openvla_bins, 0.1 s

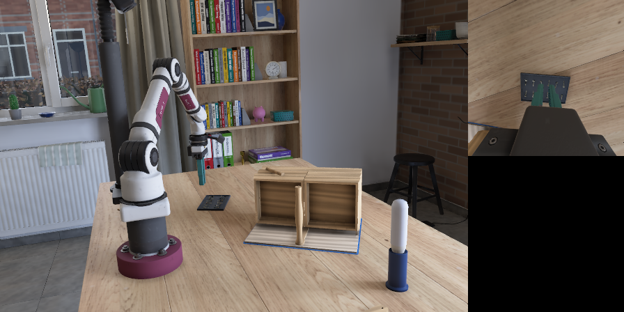R -116 92 1510, 6 97 24, 17 -25 95, 10. Camera 523, -6 -97 -23

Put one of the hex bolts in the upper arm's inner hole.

128 132 129 128 128 128 33
